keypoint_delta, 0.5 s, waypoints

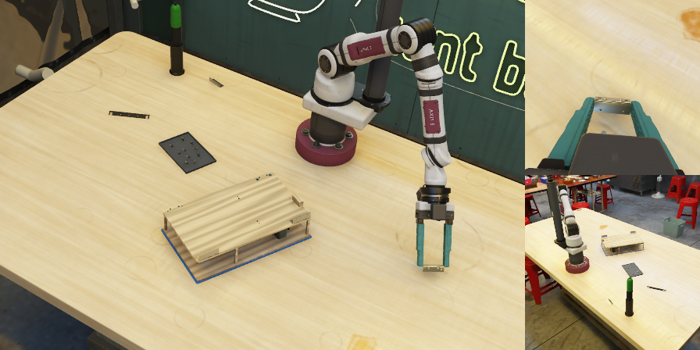R 463 1253 1143, 1 76 -65, -100 0 -2, 49. Camera 1301, 4 66 75, 100 -5 0

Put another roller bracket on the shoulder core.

R436408494378510506412486559
